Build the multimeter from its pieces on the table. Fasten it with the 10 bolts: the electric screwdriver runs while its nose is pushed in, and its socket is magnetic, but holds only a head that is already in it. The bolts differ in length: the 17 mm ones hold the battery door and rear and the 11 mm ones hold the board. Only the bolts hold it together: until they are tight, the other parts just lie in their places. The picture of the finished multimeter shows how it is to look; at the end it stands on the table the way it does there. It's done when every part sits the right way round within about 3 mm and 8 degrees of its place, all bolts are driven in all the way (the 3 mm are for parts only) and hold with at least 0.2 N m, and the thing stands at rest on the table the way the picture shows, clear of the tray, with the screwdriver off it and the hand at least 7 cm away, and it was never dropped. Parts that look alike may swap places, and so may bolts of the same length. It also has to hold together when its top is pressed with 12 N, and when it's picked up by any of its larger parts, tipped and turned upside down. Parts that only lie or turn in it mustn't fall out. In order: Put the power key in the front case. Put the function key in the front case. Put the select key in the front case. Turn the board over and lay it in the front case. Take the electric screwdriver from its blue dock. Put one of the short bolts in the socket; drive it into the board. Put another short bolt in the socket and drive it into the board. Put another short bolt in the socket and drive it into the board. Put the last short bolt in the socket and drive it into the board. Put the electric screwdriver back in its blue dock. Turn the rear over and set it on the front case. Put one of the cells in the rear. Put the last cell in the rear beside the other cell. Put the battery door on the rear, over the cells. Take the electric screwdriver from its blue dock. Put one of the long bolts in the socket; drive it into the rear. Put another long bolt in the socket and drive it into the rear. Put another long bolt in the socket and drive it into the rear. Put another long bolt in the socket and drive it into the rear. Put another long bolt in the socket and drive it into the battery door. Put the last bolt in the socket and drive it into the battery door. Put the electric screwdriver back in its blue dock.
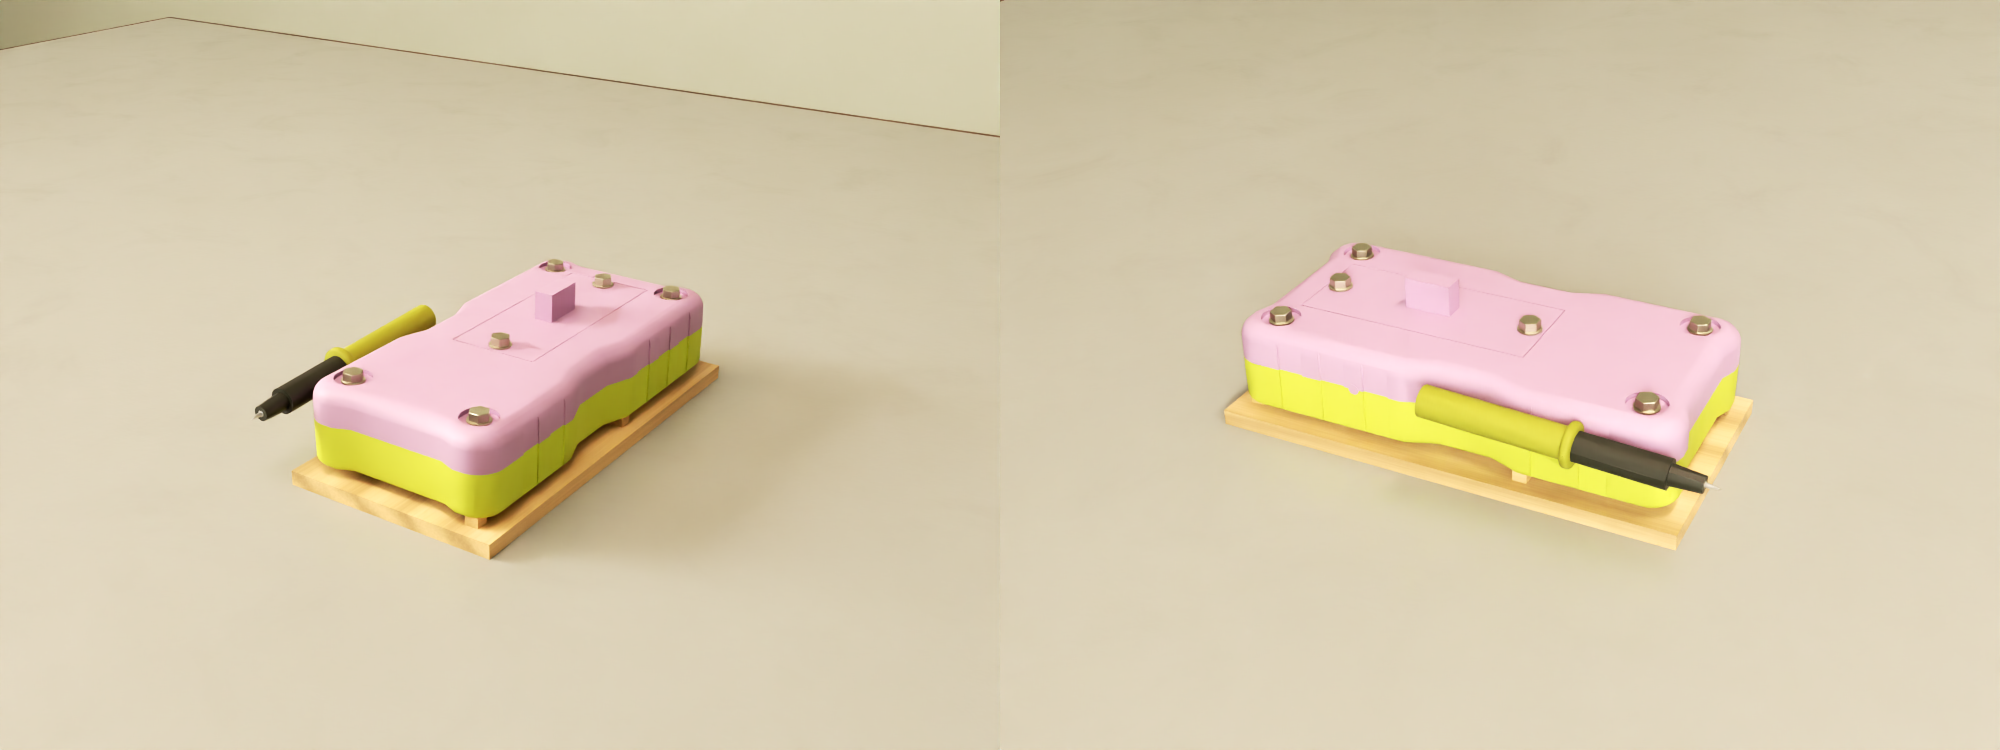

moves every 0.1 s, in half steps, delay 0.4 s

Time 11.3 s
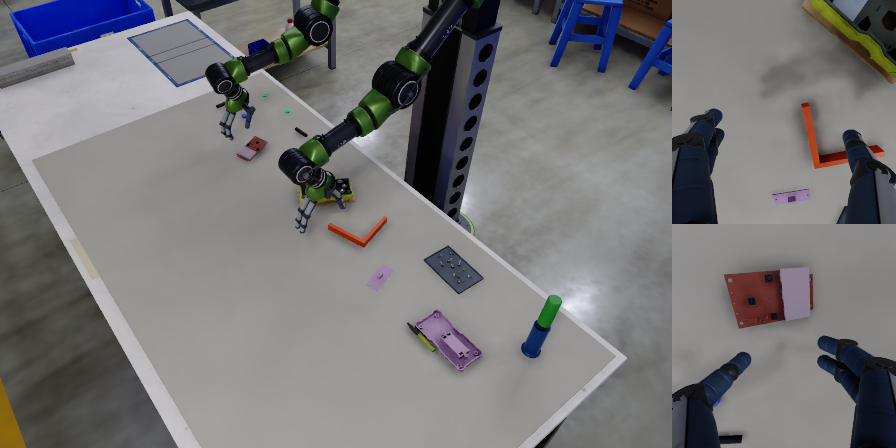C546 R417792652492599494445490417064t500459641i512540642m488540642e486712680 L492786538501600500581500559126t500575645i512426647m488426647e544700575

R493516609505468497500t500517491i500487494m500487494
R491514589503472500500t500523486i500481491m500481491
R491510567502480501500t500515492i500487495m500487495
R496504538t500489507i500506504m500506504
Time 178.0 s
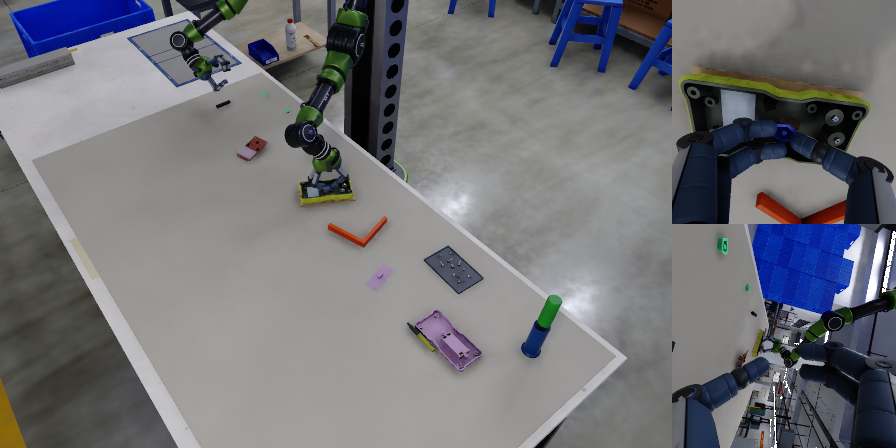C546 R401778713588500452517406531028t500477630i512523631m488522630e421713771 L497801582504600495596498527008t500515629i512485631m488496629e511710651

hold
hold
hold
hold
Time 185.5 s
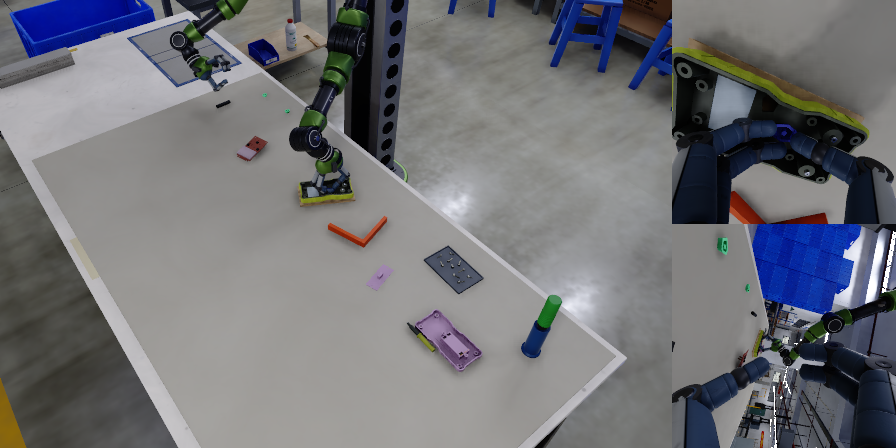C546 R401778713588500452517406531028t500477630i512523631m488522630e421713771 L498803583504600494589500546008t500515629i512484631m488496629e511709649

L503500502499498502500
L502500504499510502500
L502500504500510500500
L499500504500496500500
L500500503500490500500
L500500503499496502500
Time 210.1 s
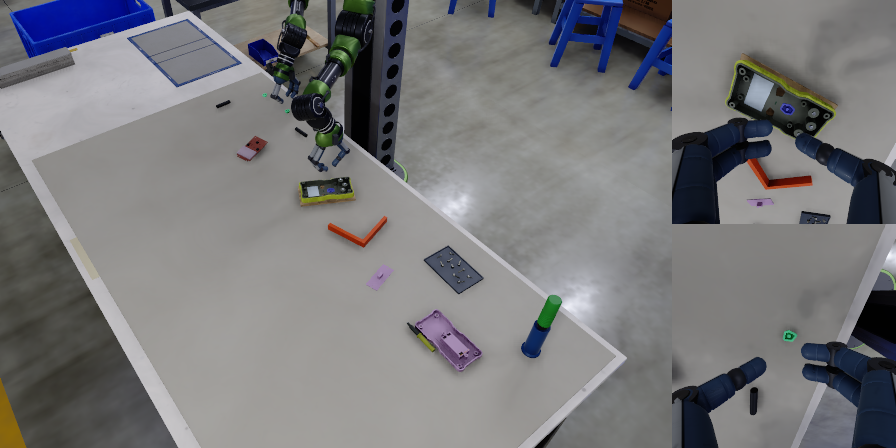C546 R453791694500600497559502581034t500474630i512525631m488525630e468714794 L496783590495597477583517554022t500520629i512481630m488481630e520709670

R404460496486528505500 L453516621482456536500
R414466496488526503500 L455514625489456537500
R434474497492520504500 L459514623496456535500
R454482497493512502500 L462514620503454535500
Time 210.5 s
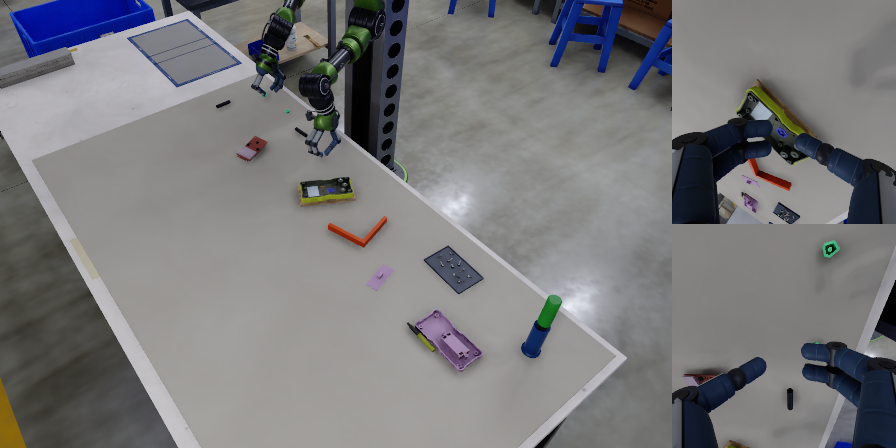C546 R436783694497599489571510570034t500474630i512525631m488525630e469714795 L489786609485587453562545564022t500520629i512481630m488481630e531715696

R477488497496506502500 L464514617510454533500
L463512616514454531500
L460510616518456529500
L457510616522456527500
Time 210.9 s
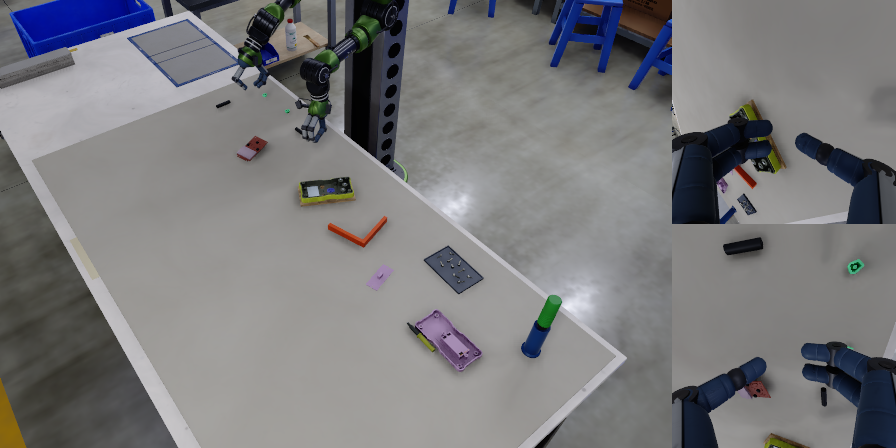C546 R423778693494599484579514559034t500474630i512525631m488525630e469715793 L482788630482581444532559574022t500520629i512481630m488481630e542714710

L457514619529454525500
L459516618533452523500
L457514614538450520500
L456512611540450516500
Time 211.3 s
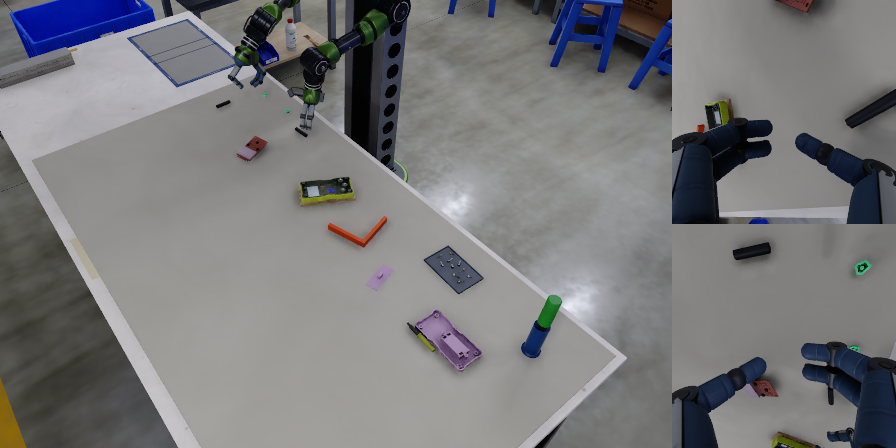C546 R422777692494598483580515558034t500474630i512525631m488525630e469715792 L475790650483583446500555584022t500520629i512481630m488481630e552712714

L456512608546448513500
L457514606549446508500
L457518604552444505500
L459520598551446499500
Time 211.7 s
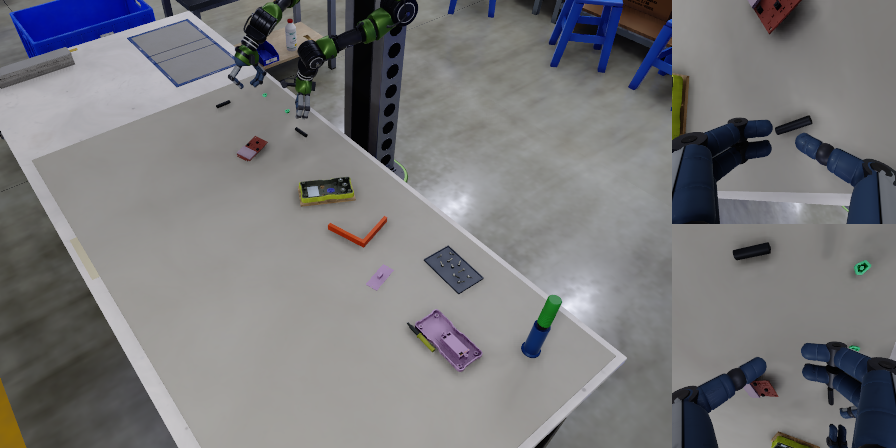C546 R422777692494598483580515558034t500474630i512525631m488525630e469715792 L468792670488590459468535588022t500520629i512481630m488481630e556711710

L464522588547452499500
L469522572540462498500
L481522551527474498500
L491520528517486498500
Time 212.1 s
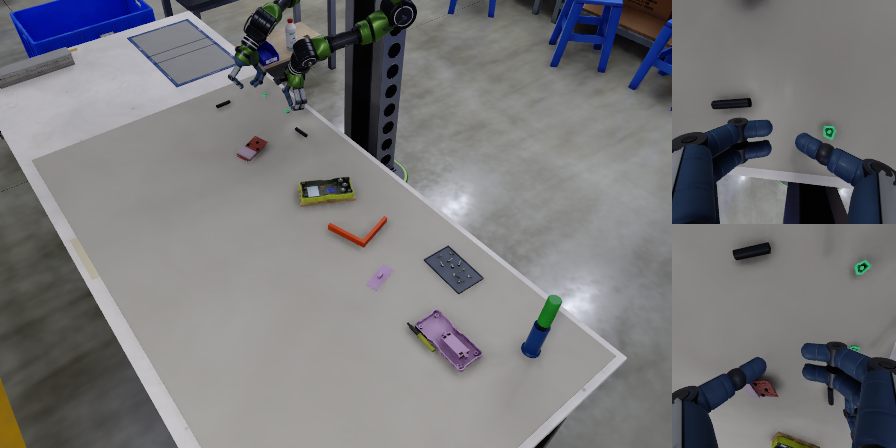C546 R422777692494598483580515558034t500474630i512525631m488525630e469715792 L461795689494599484439509579022t500520629i512481630m488481630e554712706

hold
hold
hold
hold
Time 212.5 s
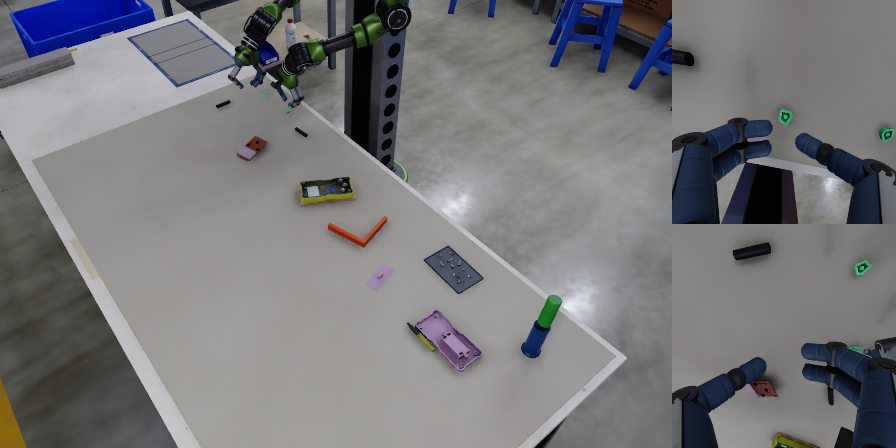C546 R422777692494598483580515558034t500474630i512525631m488525630e469715792 L457799699497600502425497566022t500520629i512481630m488481630e550713704

hold
hold
hold
hold
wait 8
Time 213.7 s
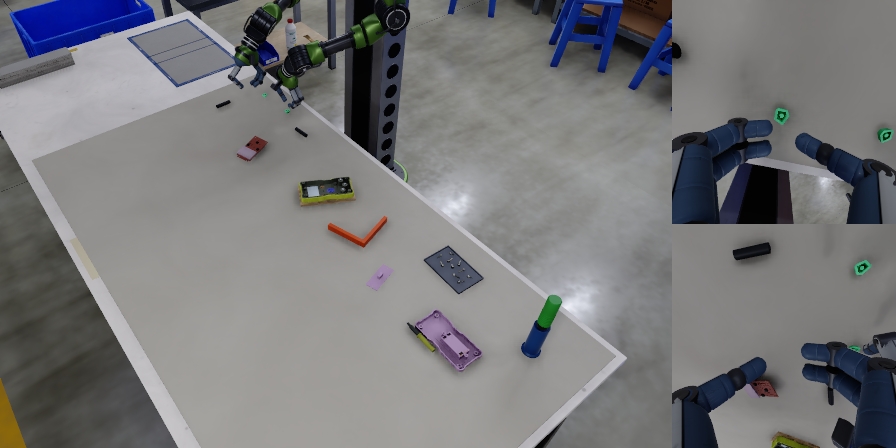C546 R422777692494598483580515558034t500474630i512525631m488525630e469715792 L457800700497600503425496566022t500520629i512481630m488481630e550713704

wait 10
L502500501
L501506498499498502500
L501514496
L501524493
L502532491
L501530493
L500522497
hold
hold
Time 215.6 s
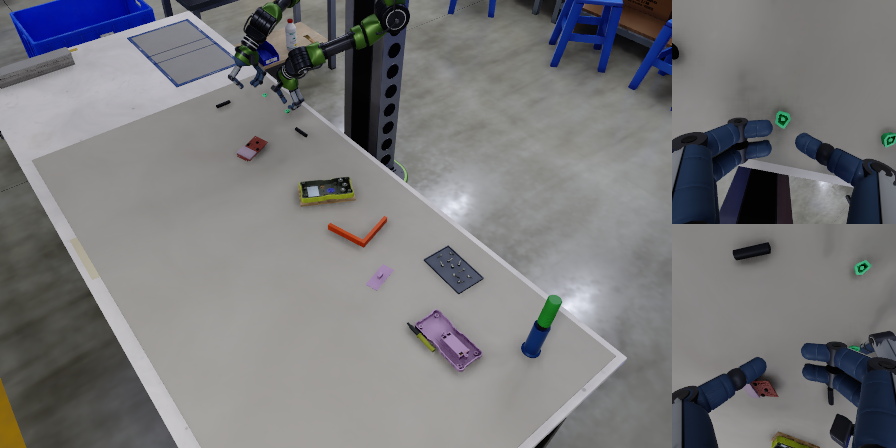C546 R422777692494598483580515558034t500474630i512525631m488525630e469715792 L457803699497600503424496565022t500520629i512481630m488481630e549713704

L502500501
hold
hold
hold
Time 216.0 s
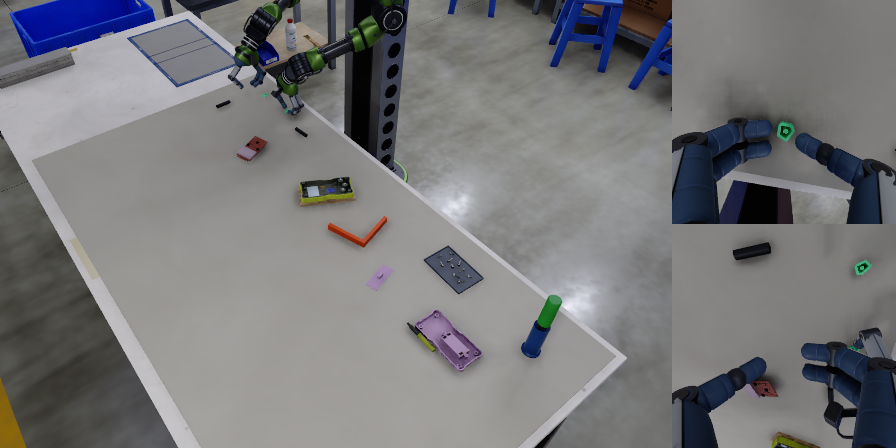C546 R422777692494598483580515558034t500474630i512525631m488525630e469715792 L457807698497600503424496565022t500520629i512481630m488481630e547714704

hold
L502500501
hold
L503502502
hold
L503504502
L500504503
hold
L499502502
L500502500
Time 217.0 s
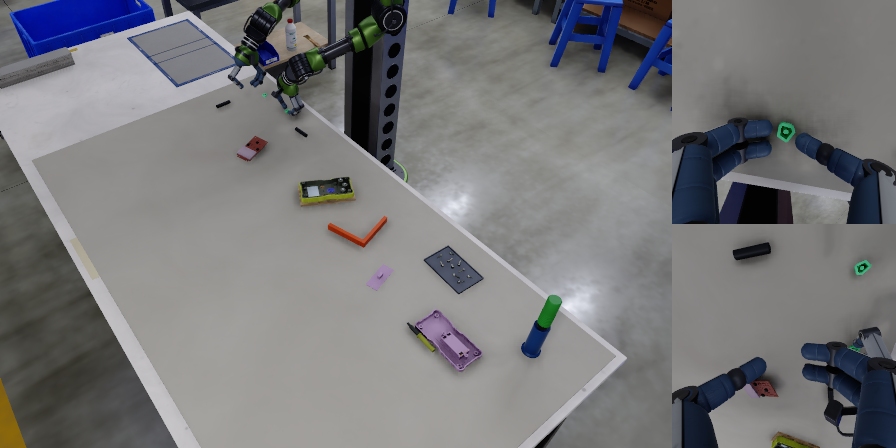C546 R422777692494598483580515558034t500474630i512525631m488525630e469715792 L457807698497600503424496565022t500520629i512481630m488481630e547714704

L501504498
L501506498t500501500
L502498501i500500501
Lt500501501m500500501
Li500500501
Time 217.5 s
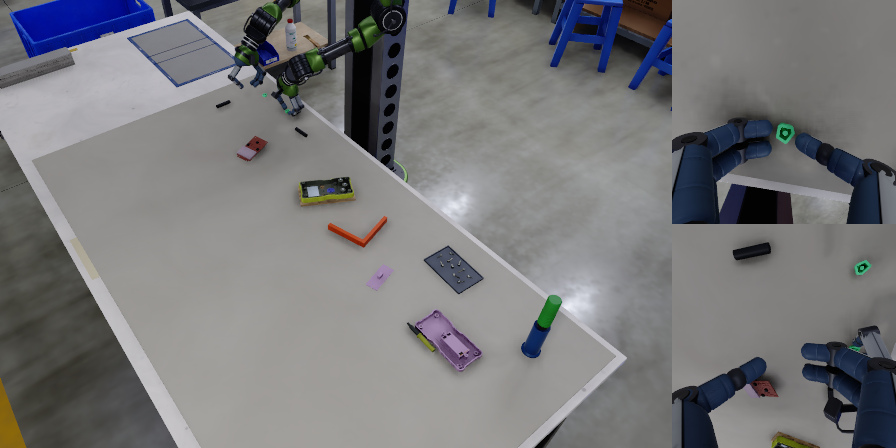C546 R422777692494598483580515558034t500474630i512525631m488525630e469715792 L457808698497600503424496565022t500520629i512481630m488481630e546714704

hold
hold
Lt500499500
hold
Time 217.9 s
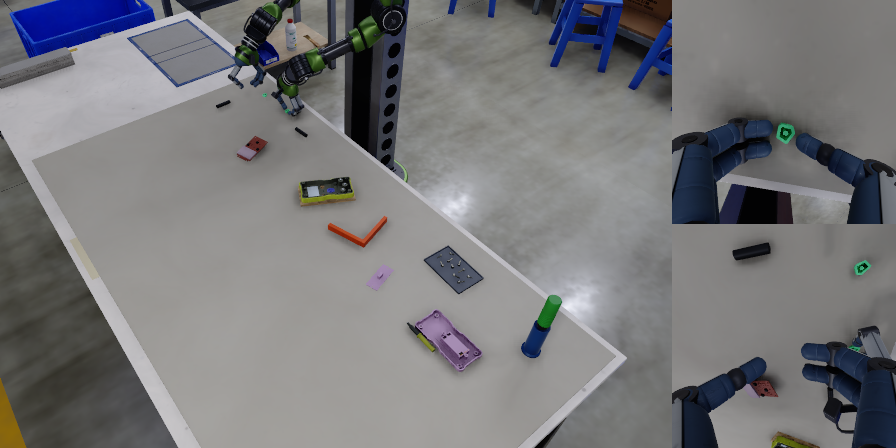C546 R422778692494598483580515558034t500474630i512525631m488525630e469715792 L457808698497600503424496565023t500521629i512481631m488481631e547714704

hold
L500500500
L501498498
L501496498
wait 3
Lt500495500i500505500m500505500
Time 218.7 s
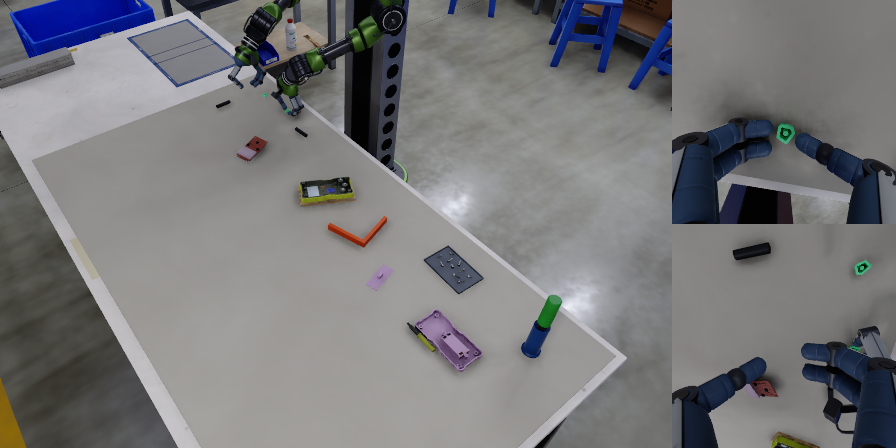C546 R422777692494598483580515558034t500474630i512525631m488525630e469715792 L457807698497600503424496565022t500520630i512481631m488481631e547714704

hold
Lt500495500i500505500m500505500
Lt500495500i500505500m500505500
Lt500495500i500505500m500505500
Lt500499500i500501500m500505500
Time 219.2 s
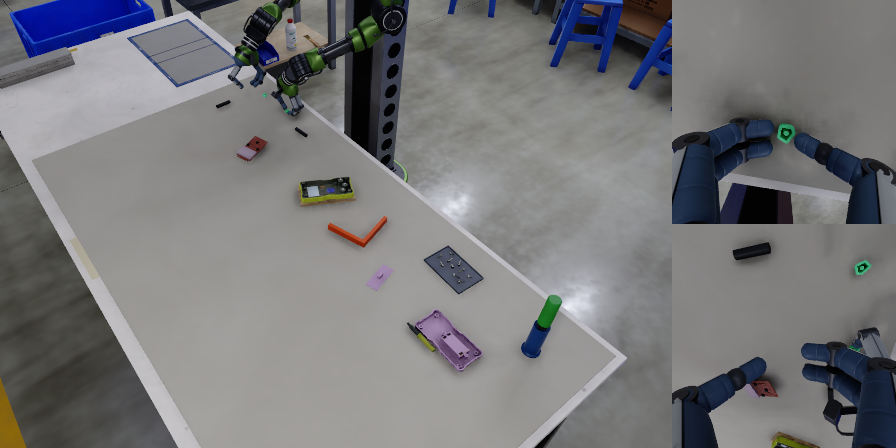C546 R422777692494598483580515558034t500474630i512525631m488525630e469715792 L457807698497600503424496565015t500516630i512484631m488484631e547714704

Li500500499m500505499
Lt500501500m500506500
Lt500498499i500502499m500500499
L503498500t500496498i500504499m500500499
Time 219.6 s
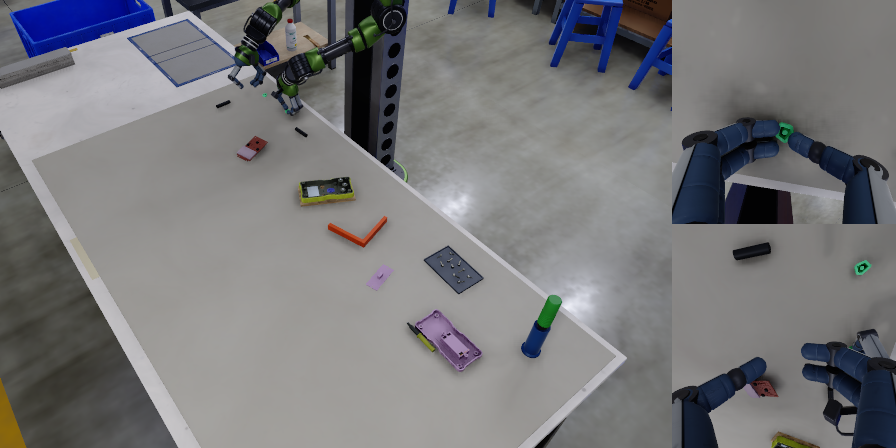C546 R422777692494598483580515558034t500474630i512525631m488525630e469715792 L457807698497600503424496565007t500512630i512487632m488490631e547714704

Lt500495498m500500499
L503496500
L500496500i500503499
L499494502
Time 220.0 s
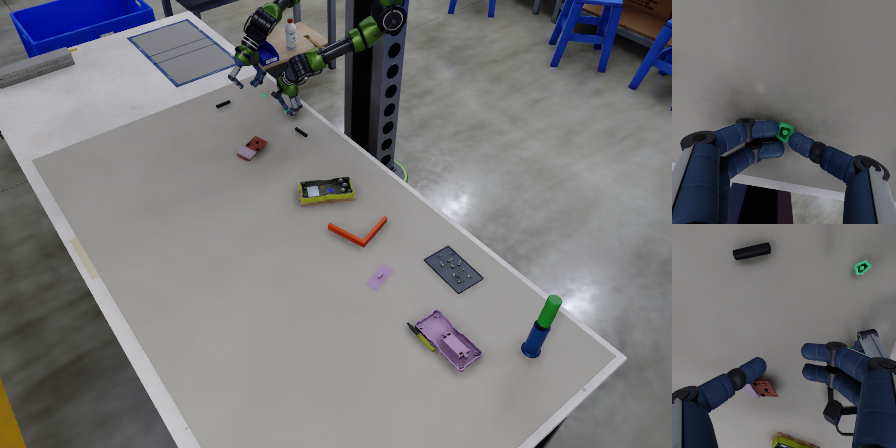C546 R422777692494598483580515558034t500474630i512525631m488525630e469715792 L457807698497600503424496565005t500512629i512487631m488493630e547714704

L499492502m500501500
L500490503
L502490501i500504498
L502492501
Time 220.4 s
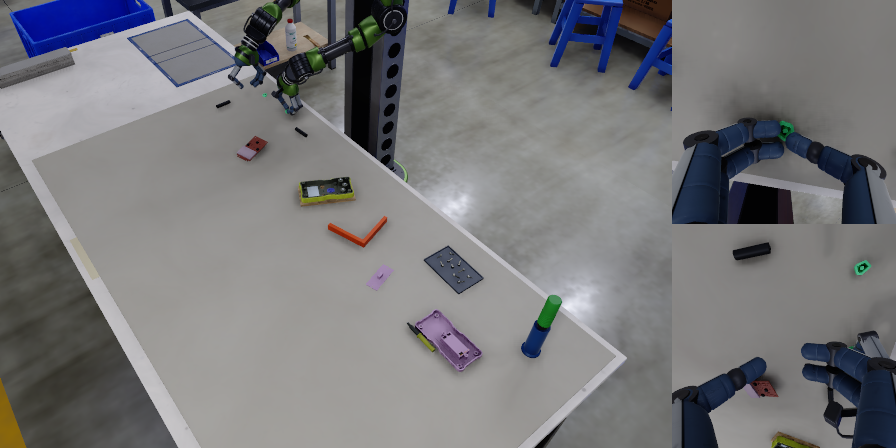C546 R422777692494598483580515558034t500474630i512525631m488525630e469715792 L457806698497600503424496565002t500510629i512488631m488494630e547714704

hold
Lt500497498
hold
hold
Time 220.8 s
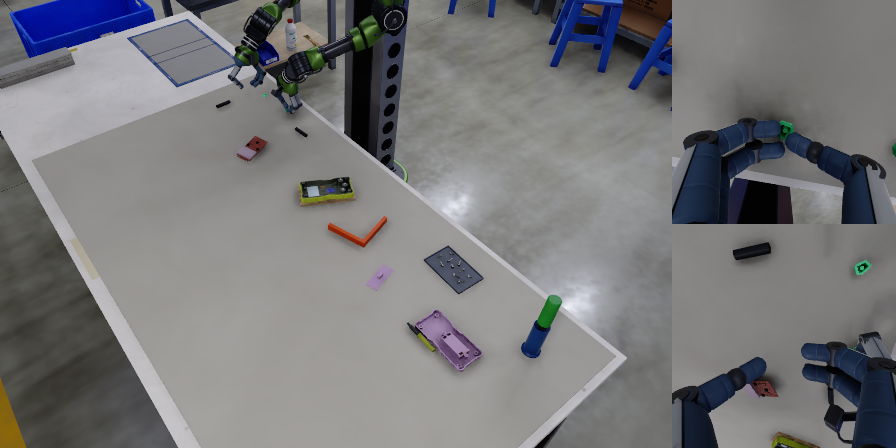C546 R422777692494598483580515558034t500474630i512525631m488525630e469715792 L457805698497600503424496565002t500510629i512488631m488494630e548713704

Lt500497499
hold
hold
hold
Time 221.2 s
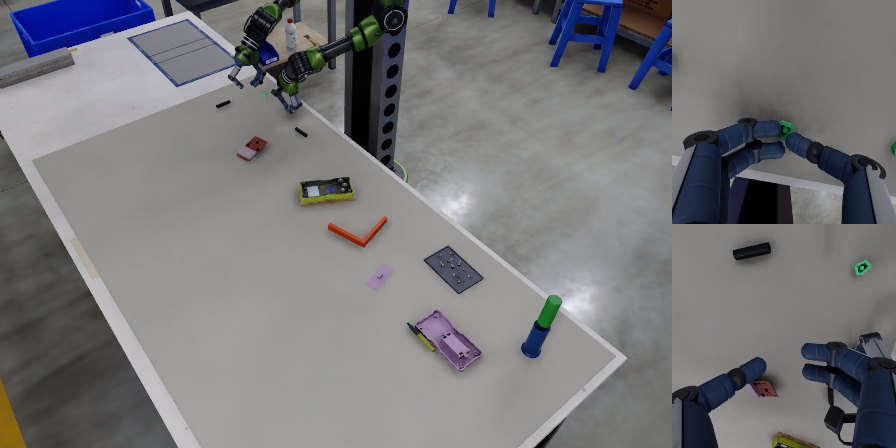C546 R422777692494598483580515558034t500474630i512525631m488525630e469715792 L457805698497600503424496565002t500510629i512488631m488494630e548713704

Lm500501500
Lt500497498
hold
hold
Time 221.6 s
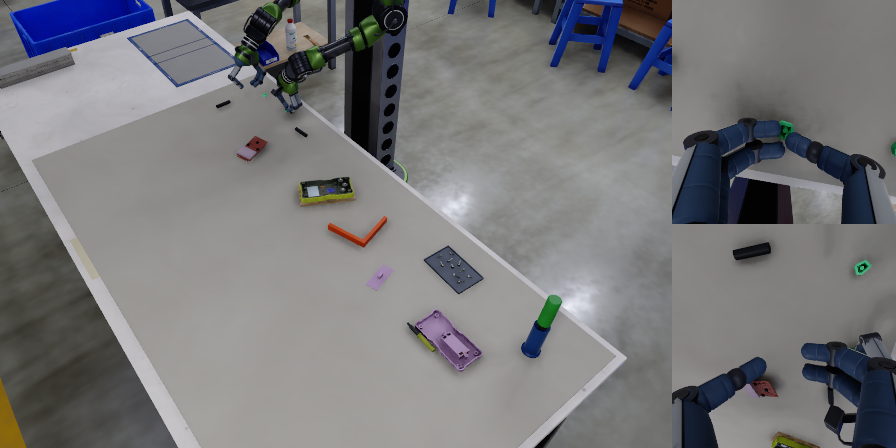C546 R422777692494598483580515558034t500474630i512525631m488525630e469715792 L457805698497600503424496565002t500510629i512488631m488495630e548713704

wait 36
L500490503
L499480502
L501462498
L502444494498498499500
L510442475498492499500
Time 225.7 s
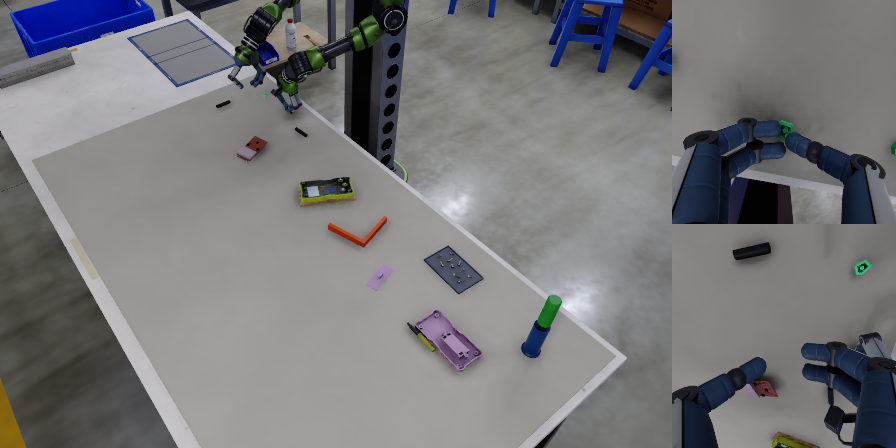C546 R422777692494598483580515558034t500474630i512525631m488525630e469715792 L457805698497600503424496565001t500510629i512488631m488495630e548713704

L517452452498486499500
L526470424498480499500
L532484403497474500500
L536496389496470499500
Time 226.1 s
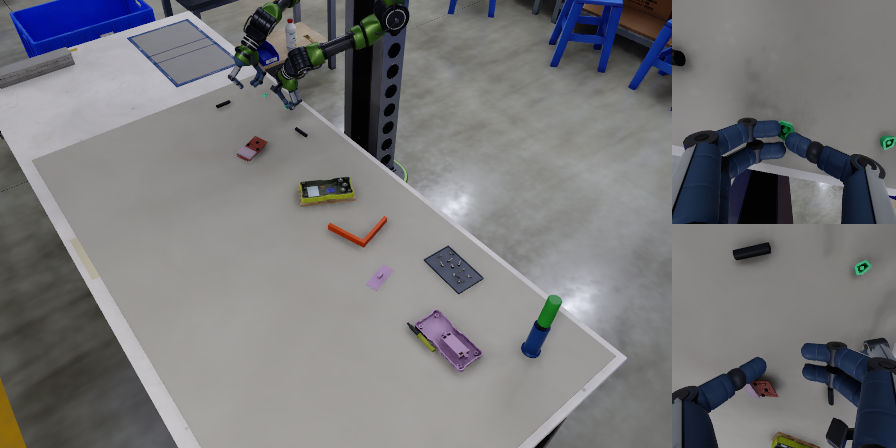C546 R422777692494598483580515558034t500474630i512525631m488525630e469715792 L457798697497600502424496565001t500510629i512488631m488495630e551713705

L538502383497470498500
L538504380495470496500
L538504380495470496500
L537504382495468496500
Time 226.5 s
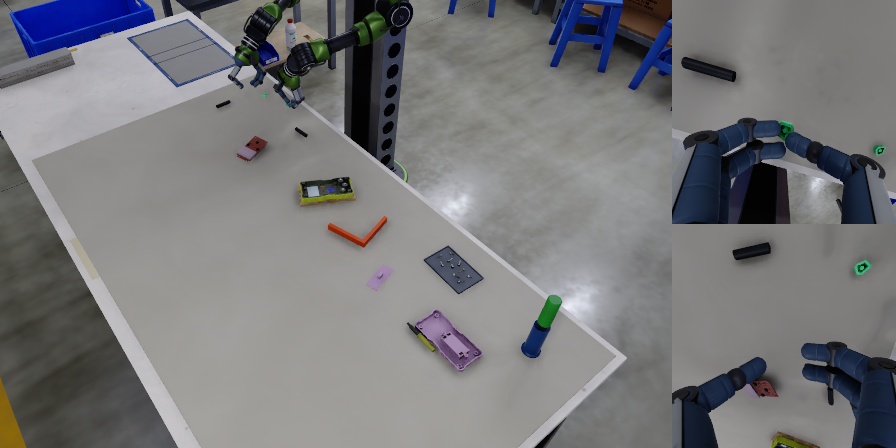C546 R422777692494598483580515558034t500474630i512525631m488525630e469715792 L461793684497600501416497555001t500510629i512488631m488495630e551712710

L536504383494468498500
L536502386495470496500
L539498386495470496500
L542496385497470498500
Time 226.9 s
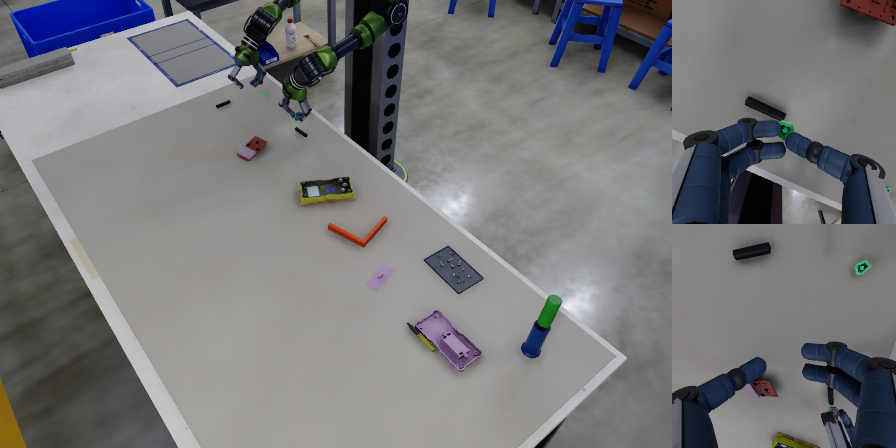C546 R422777692494598483580515558034t500474630i512525631m488525630e469715792 L467794663498600499408498539001t500510629i512488631m488495630e545713711

L542498385496468499500
L540500384496468499500
L536500383495468496500
L534500382495470496500
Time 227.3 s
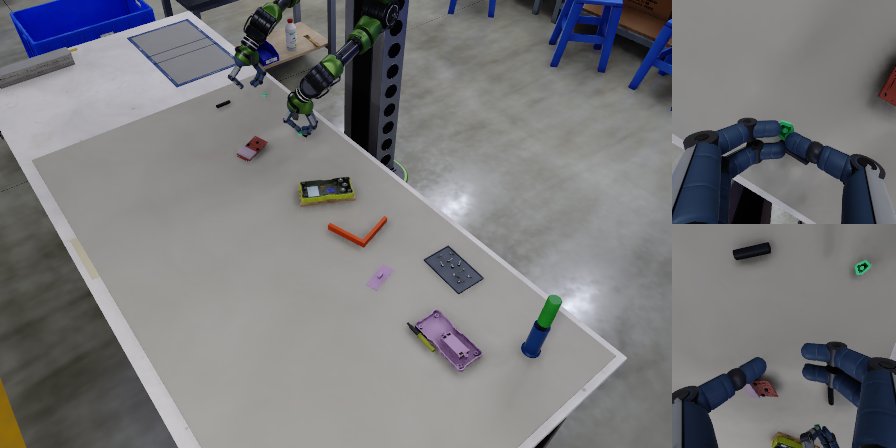C546 R422777692494598483580515558034t500474630i512525631m488525630e469715792 L475794640500600498402500519001t500510629i512488631m488495630e538714707

L534498385495470496500
L536498386497470498500
L536496386497468498500
L538498387497470498500
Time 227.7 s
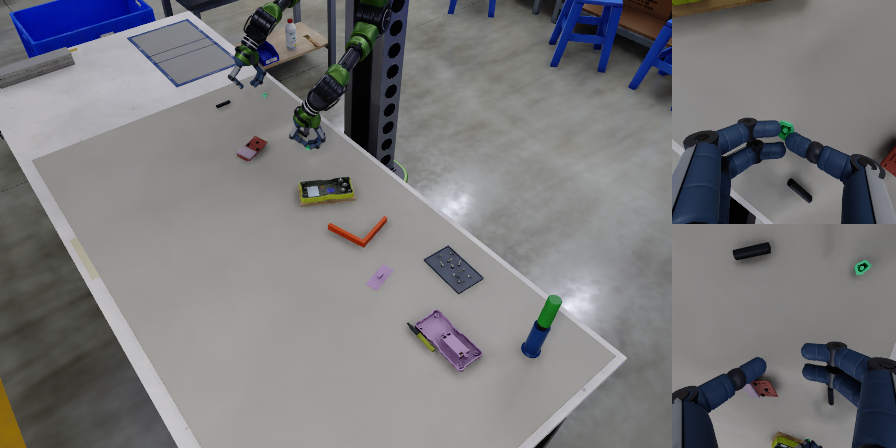C546 R422777692494598483580515558034t500474630i512525631m488525630e469715792 L480794622501600496400501502001t500510629i512488631m488495630e532715697

L538502390494470498500
L535506398494472498500
L531510405496474499500
L524512427498480499500
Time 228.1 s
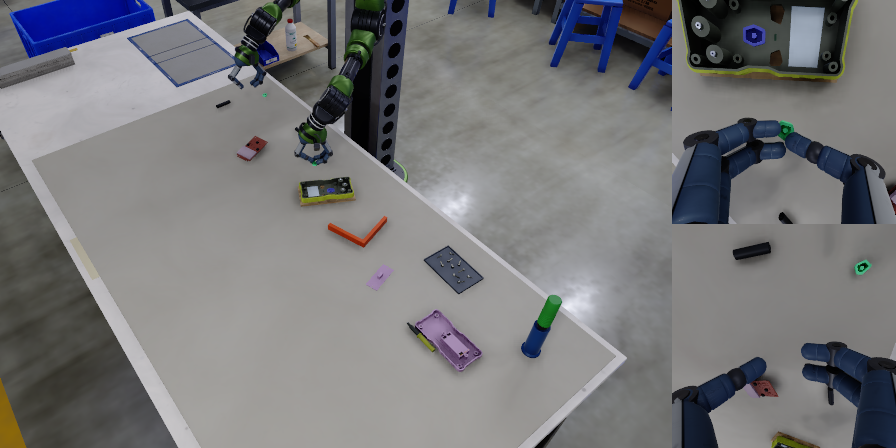C546 R422777692494598483580515558034t500474630i512525631m488525630e469715792 L486794602503600495401502483001t500510629i512488631m488495630e528713684

L516516454498488499500
L505512481
L501506496
hold
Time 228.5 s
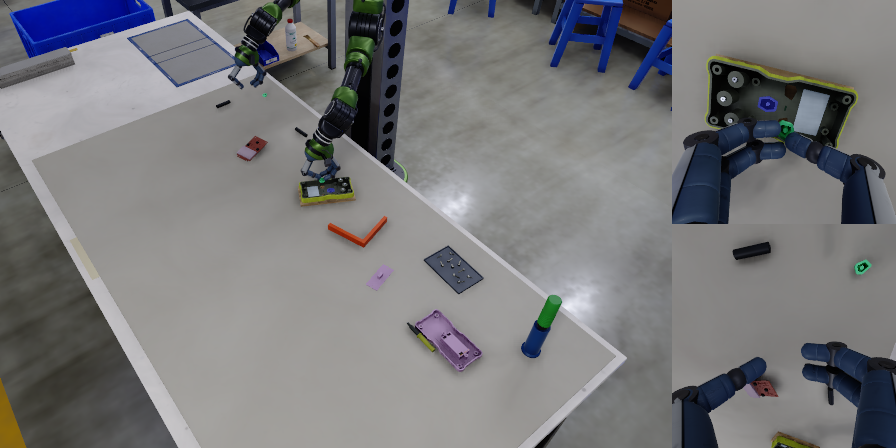C546 R422777692494598483580515558034t500474630i512525631m488525630e469715792 L492796583505600494406503467001t500510629i512488631m488495630e526709670

hold
hold
hold
hold
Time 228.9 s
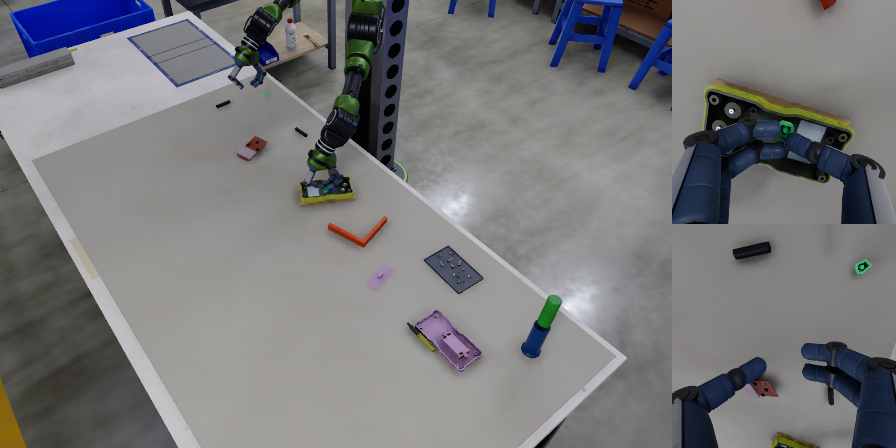C546 R422777692494598483580515558034t500474630i512525631m488525630e469715792 L493798579506600494407503464001t500510629i512488631m488495630e525708666

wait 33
L499498502500496500500
L497500500501492498500
L493506499501488498500
L493514499502486497500
L494520501501488498500
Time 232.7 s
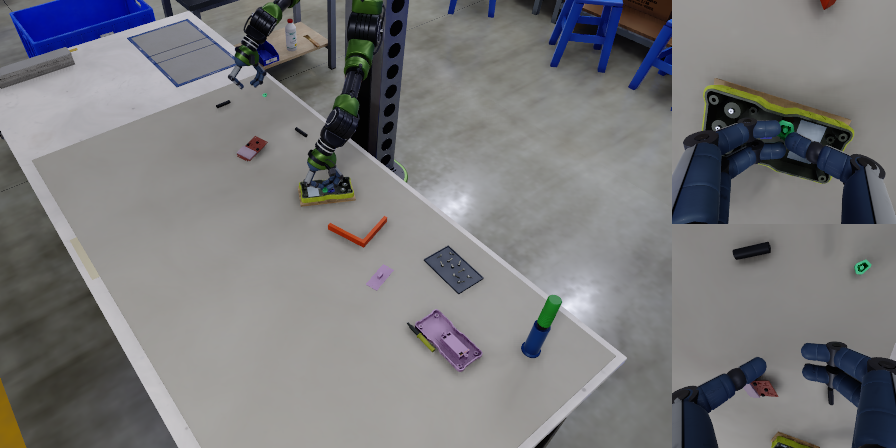C546 R422777692494598483580515558034t500474630i512525631m488525630e469715792 L493798579506600494407503464001t500510629i512488631m488495630e525708666

L497520500501492498500
L499514502
hold
hold
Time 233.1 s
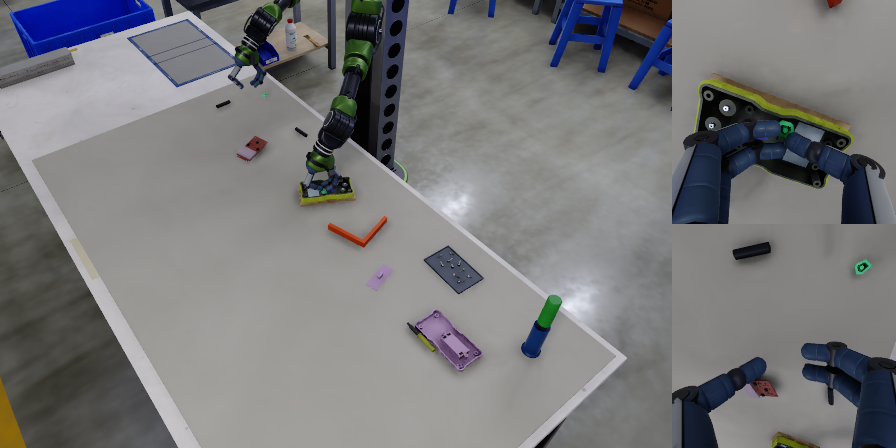C546 R422777692494598483580515558034t500474630i512525631m488525630e469715792 L492801579508600495410505456001t500510629i512488631m488495630e524707664

hold
hold
hold
hold
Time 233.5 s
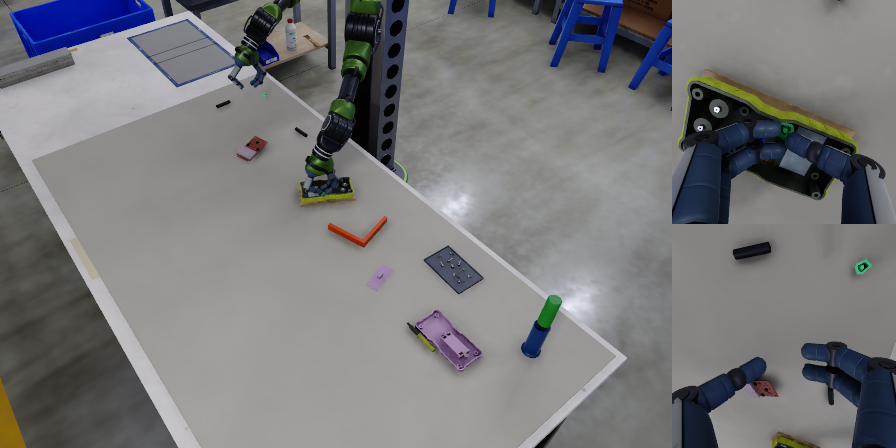C546 R422777692494598483580515558034t500474630i512525631m488525630e469715792 L492802579508600496411505455001t500510629i512488631m488495630e523706663

hold
hold
L500498503
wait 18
L500500503
L503502502497502500500
L503504502
L500504503
L499502502
L499502502
L500502503
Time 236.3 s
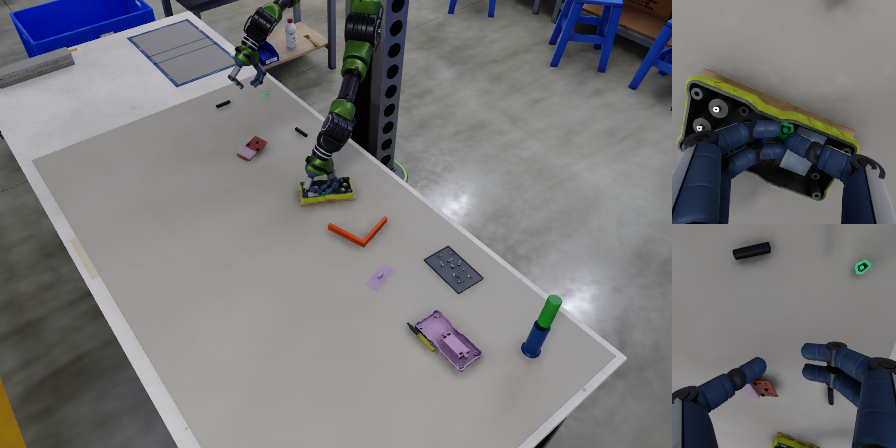C546 R422777692494598483580515558034t500474630i512525631m488525630e469715792 L492803579508600495410505456001t500510629i512488631m488495630e524706663

L500498503
Li500505498
hold
hold
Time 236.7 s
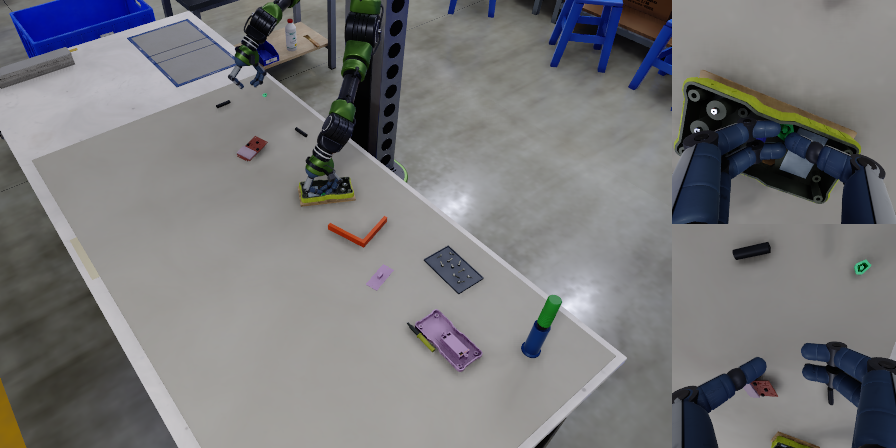C546 R422777692494598483580515558034t500474630i512525631m488525630e469715792 L492803579508600494410504456001t500509628i512488631m488495630e523706663

Lt500498499
hold
hold
hold
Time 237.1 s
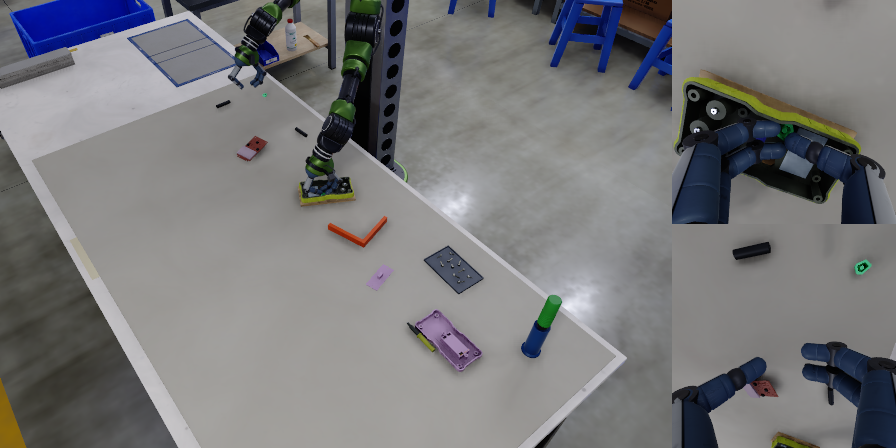C546 R422777692494598483580515558034t500474630i512525631m488525630e469715792 L492803579508600495410504456001t500509628i512488631m488495630e523706663

hold
hold
L502500501500496500500
L502500501500494500500
L502500501500504500500
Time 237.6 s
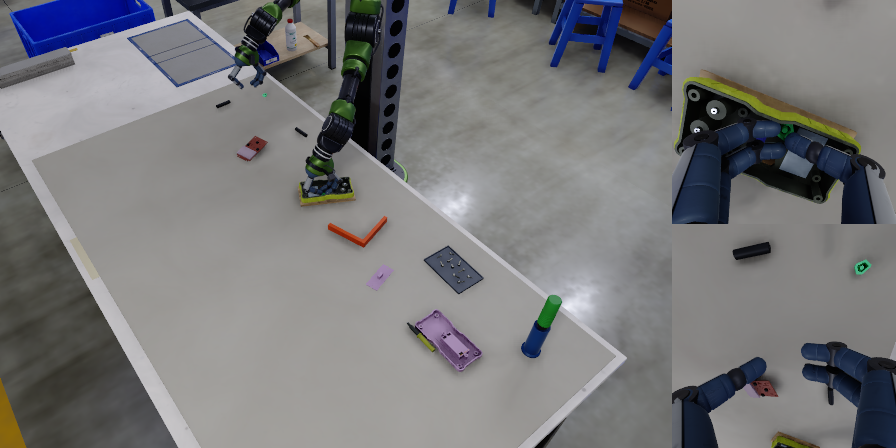C546 R422777692494598483580515558034t500474630i512525631m488525630e469715792 L492803579508600495410504456001t500510629i512488631m488495630e523706663

L502500504500512500500
L500498503500504500500
L500500503500490500500
L499500502500492500500
L499498502500502500500
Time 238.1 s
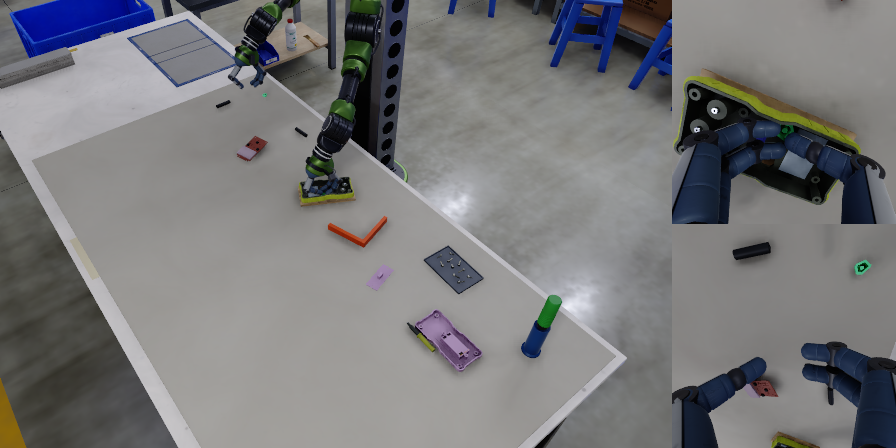C546 R422777692494598483580515558034t500474630i512525631m488525630e469715792 L492803578508600495410504456001t500510629i512488631m488495630e523706663

L500498503500508500500
L502500501500508500500
L502500501499502502500
L502498501499496502500
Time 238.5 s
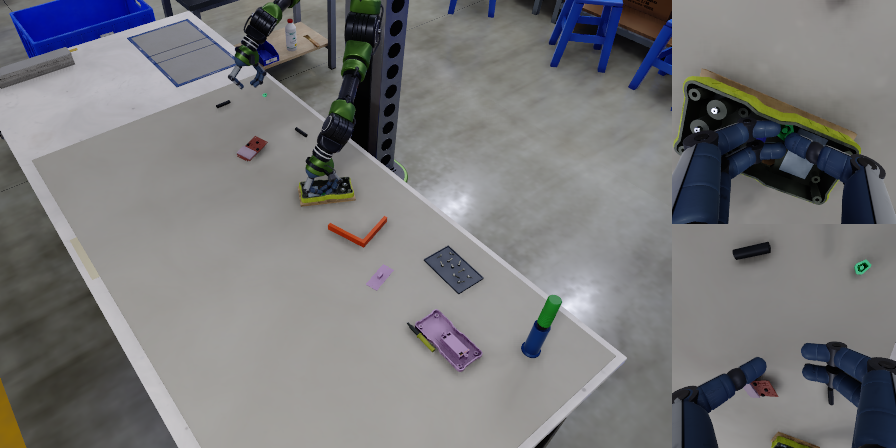C546 R422777692494598483580515558034t500474630i512525631m488525630e469715792 L492803578508600495411505455001t500510628i512488631m488495630e523706663

Lt500498500
hold
hold
L500500503
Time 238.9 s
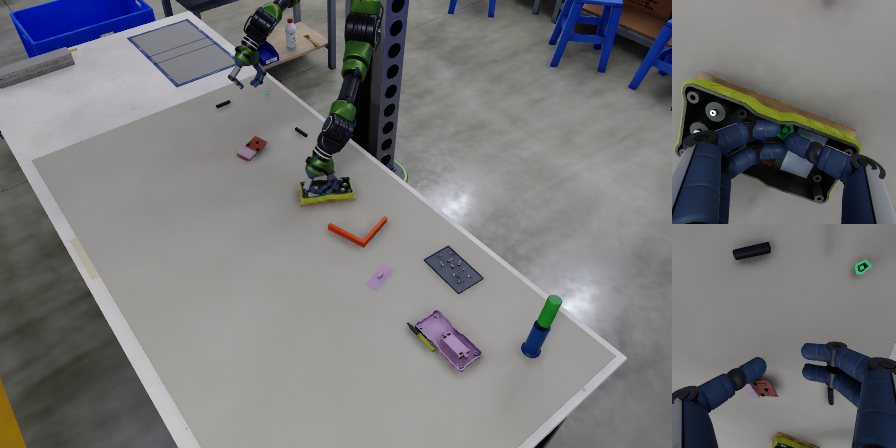C546 R422777692494598483580515558034t500474630i512525631m488525630e469715792 L492803579507600495409504458001t500510628i512488631m488495630e524706663

Lt500498499
hold
hold
hold
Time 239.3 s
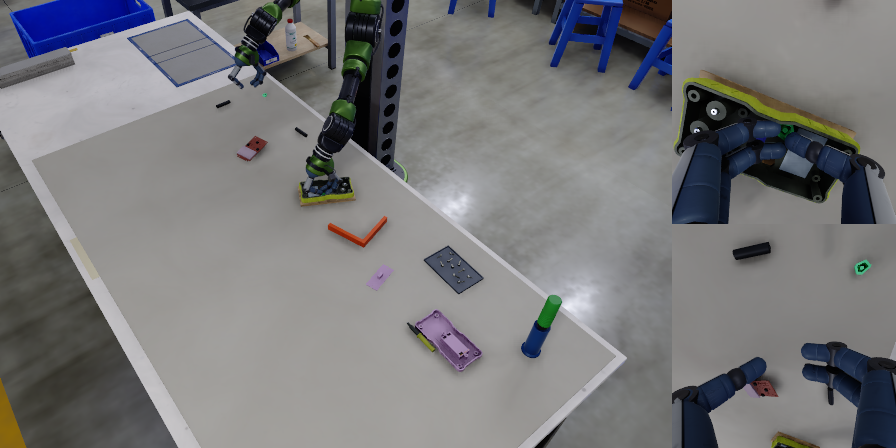C546 R422777692494598483580515558034t500474630i512525631m488525630e469715792 L492803578507600494410504456001t500510629i512488631m488495630e524706663

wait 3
L502500501500494500500
L502500501500492500500
L503500502500502497500i500505497
L502500504500518497500
L501500506500508500500
L499500504500488500500
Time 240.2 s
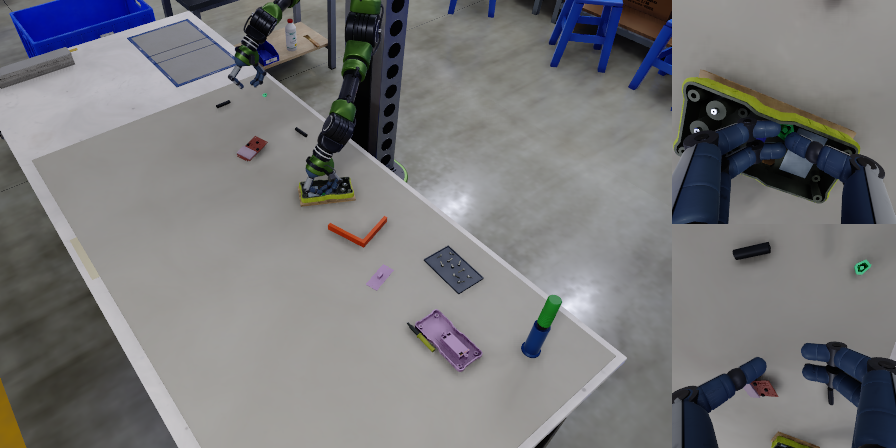C546 R422777692494598483580515558034t500474630i512525631m488525630e469715792 L492803578507600495411504454001t500510629i512488631m488495630e524706663

L498498503500486500500
L499500502500500500500i500505498
L499500502500512500500
L502500501500512500500
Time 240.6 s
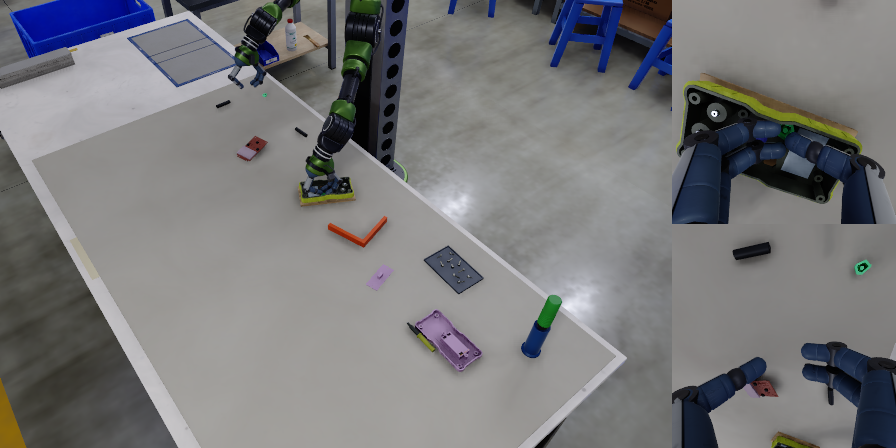C546 R422777692494598483580515558034t500474630i512525631m488525630e469715792 L492803579508600494410504456001t500510629i512488631m488495630e524706663

L502498501500504500500
L500500503500496500500
hold
L500498503500496500500
